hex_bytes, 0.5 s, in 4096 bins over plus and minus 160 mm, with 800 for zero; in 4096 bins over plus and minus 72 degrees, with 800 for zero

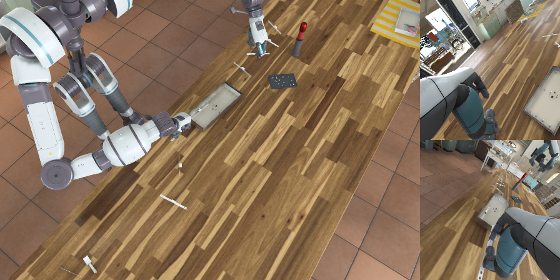R -134 1387 875, 0 100 0, 63 0 78, 5, tips 25 39 133, 27 73 135, 9 55 79. L 217 1186 1202, 0 100 1, -42 -1 91, 17, tips 24 -32 134, 25 -85 135, 8 -54 93. Base. Camera 1469, 0 86 51, 100 0 0

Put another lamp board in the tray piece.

7B3D8588F7FF80886EFFF800800800800800800800800800800800800800800800D98800800800800800800800800800800800800
